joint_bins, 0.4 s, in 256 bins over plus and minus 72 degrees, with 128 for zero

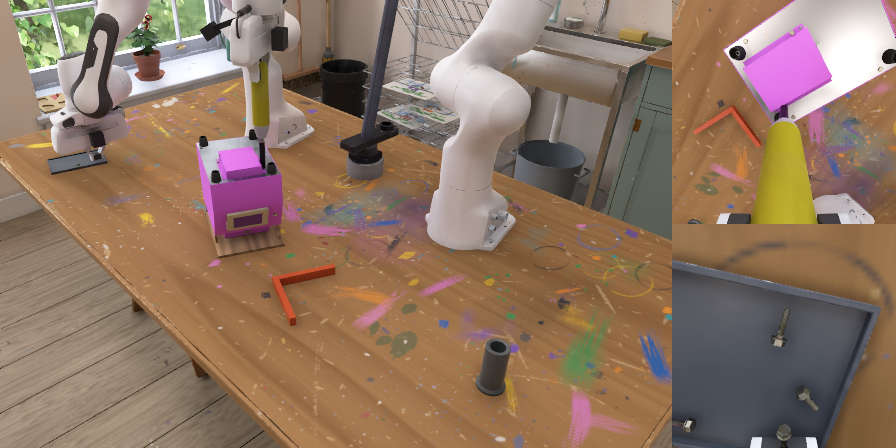R joints 9 32 -27 134 40 22 -141, 510 -559 23, 0 0 -100, -100 3 0, 3. L joints 21 -25 15 135 6 67 -23, 399 96 392, 4 0 -100, -83 -56 -3, 34. Camera 1031 974 735, -58 -61 -54, -73 69 0

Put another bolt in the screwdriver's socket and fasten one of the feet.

135 116 121 132 126 139 149 18 128 128 128 128 128 128 128 0
